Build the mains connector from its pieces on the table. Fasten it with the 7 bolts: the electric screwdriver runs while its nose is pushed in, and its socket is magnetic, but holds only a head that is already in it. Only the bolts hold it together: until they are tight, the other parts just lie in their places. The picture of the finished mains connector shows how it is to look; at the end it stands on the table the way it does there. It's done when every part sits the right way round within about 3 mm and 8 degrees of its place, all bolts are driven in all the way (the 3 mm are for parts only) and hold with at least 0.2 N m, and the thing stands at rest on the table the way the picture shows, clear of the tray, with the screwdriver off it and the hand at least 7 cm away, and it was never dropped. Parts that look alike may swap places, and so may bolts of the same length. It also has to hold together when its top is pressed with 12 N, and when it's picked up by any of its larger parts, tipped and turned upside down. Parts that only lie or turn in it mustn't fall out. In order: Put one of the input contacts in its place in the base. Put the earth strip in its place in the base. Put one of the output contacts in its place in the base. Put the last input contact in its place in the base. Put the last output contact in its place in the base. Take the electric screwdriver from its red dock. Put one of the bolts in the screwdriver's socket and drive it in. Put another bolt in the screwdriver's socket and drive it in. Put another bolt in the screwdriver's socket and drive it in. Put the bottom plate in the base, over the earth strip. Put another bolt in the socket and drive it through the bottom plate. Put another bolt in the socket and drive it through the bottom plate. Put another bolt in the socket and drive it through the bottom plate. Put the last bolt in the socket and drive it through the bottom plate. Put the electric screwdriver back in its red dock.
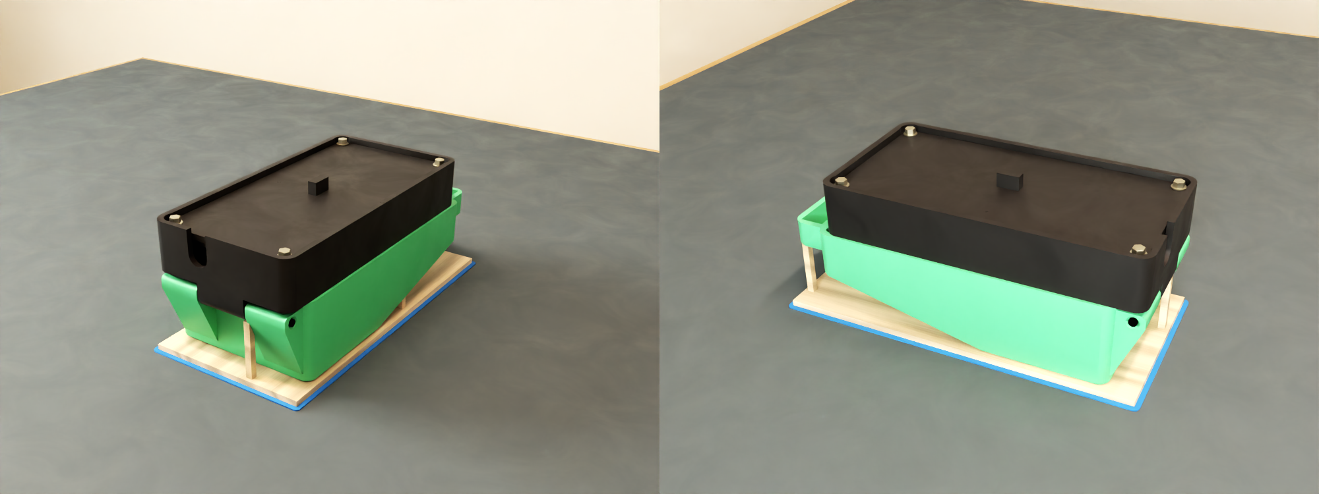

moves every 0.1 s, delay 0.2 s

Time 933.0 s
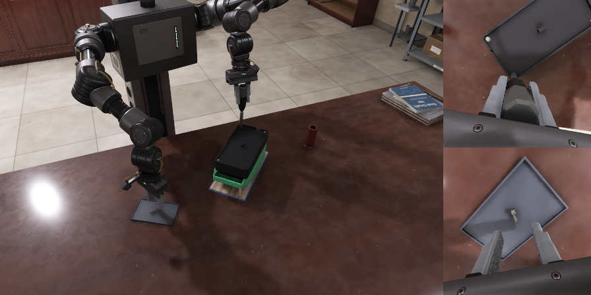C540 R445724439501600500425500567042e402629476 L523674523508597477406500467029e553590585

hold
hold
hold
hold
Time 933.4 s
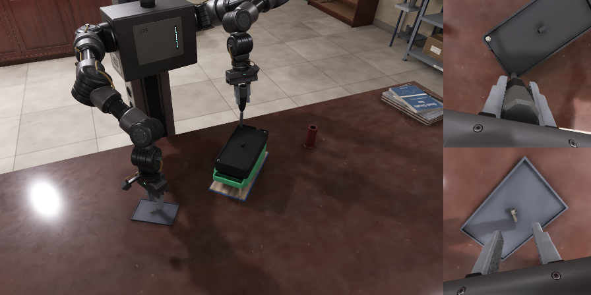C540 R445724439501600500425500567042e402629476 L523674523508597477406500467029e553590585

hold
hold
Le519557490
hold
hold
